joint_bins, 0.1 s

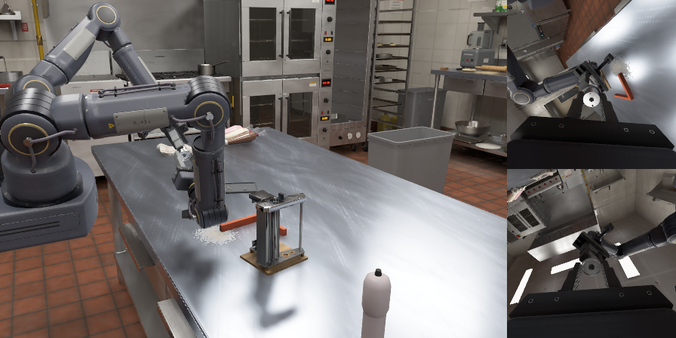R joints 12 80 1 92 80 96 23, 432 17 189, 1 90 43, -97 -10 24, 38. L joints 17 45 9 109 53 50 97, 433 45 203, -1 -91 -42, 50 37 -79, 29. Torso joints 568. Base. Camera 67 -1159 529, 42 86 -30, 90 -44 0

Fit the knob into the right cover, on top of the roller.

128 128 128 128 128 128 128 1 128 128 128 128 128 128 128 109 128 128 128 128
